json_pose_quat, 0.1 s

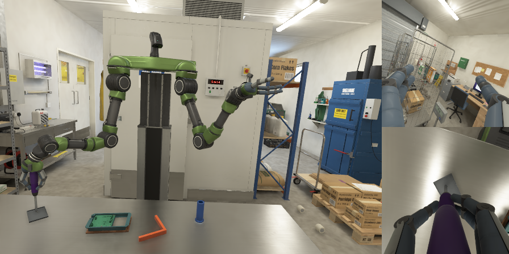R 459 -529 906, 1 1 -100, -34 94 0, 19, tips 0 -18 144, 12 18 146, -12 17 146. L 565 604 1488, 59 77 23, 73 -64 25, 118, tips 0 68 145, 12 -67 146, -12 -67 147. Base. Camera 1471 210 1433, -98 4 -17, 3 100 6
{"right": {"position": [0.459, -0.529, 0.906], "rotation": [0.004, -0.172, 0.985, 0.003], "gripper": 0.019, "thumb": [0.000, -0.018, 0.144], "index": [0.012, 0.018, 0.146], "middle": [-0.012, 0.017, 0.146]}, "left": {"position": [0.565, 0.604, 1.488], "rotation": [0.251, -0.516, -0.344, -0.743], "gripper": 0.118, "thumb": [0.000, 0.068, 0.145], "index": [0.012, -0.067, 0.146], "middle": [-0.012, -0.067, 0.147]}, "base": [0.000, 0.000, 0.000]}

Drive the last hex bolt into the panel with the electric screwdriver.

{"right": {"position": [0.467, -0.526, 0.906], "rotation": [0.004, -0.137, 0.991, 0.003], "gripper": 0.004, "thumb": [0.000, 0.009, 0.131], "index": [0.012, -0.007, 0.135], "middle": [-0.012, -0.007, 0.135]}, "left": {"rotation": [0.251, -0.516, -0.345, -0.743], "index": [0.012, -0.066, 0.146], "middle": [-0.012, -0.066, 0.146]}}
